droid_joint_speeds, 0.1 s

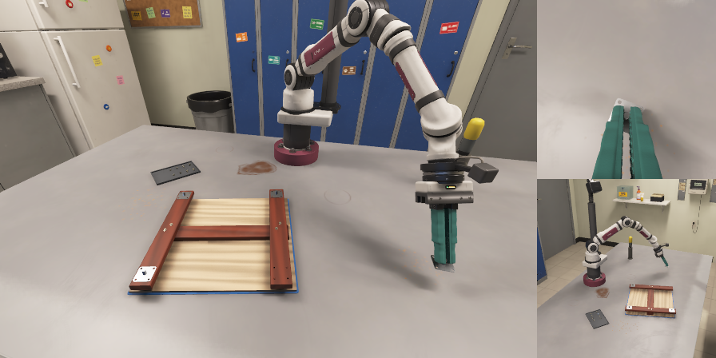R joints -43 54 80 -44 25 -128, 472 371 66, 50 16 -85, 29 -96 -1, 6. Camera 867 158 434, -81 -26 -52, -29 96 -2

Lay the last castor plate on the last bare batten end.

[0.16, -0.11, 0.05, -0.41, 0.62, 0.89, 1.00]
